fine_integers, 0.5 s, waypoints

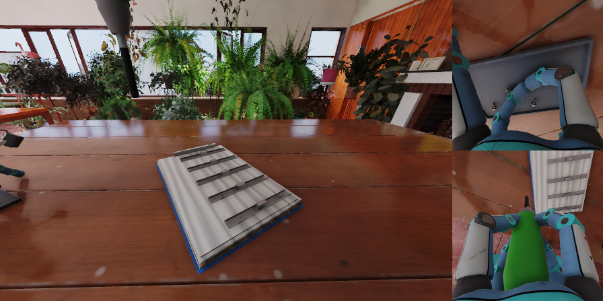R 426 -11 323, 1 0 -100, -71 -71 -1, 26, tips 0 -20 122, 20 0 122, 0 19 122, -21 0 122. L 560 321 1, 0 0 -100, -19 -98 0, 0, tips 0 6 110, 95 0 110, 0 -6 110, -95 0 110. Base. Head -24 25. Camera 162 -37 221, 83 -36 -42, -40 -92 0
42578,-1092,32308,-29000,11983,-213,2617,0,-2033,12189,2015,0,12212,0,1924,12241,-2064,0,12199,55978,32082,102,31244,-2954,81,0,0,579,10998,9452,0,11010,0,-580,10999,-9503,0,10966,0,0,0,-4145,4368

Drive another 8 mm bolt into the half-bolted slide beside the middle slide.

42566,-1089,32416,-28997,11979,-216,1155,100,1066,9993,-1983,-200,8907,300,-2066,8938,1836,-200,8998,55761,32045,774,31244,-2967,47,45,0,60,10716,8508,0,11766,0,113,10522,-8652,0,11651,4,1,-5,-4172,4368
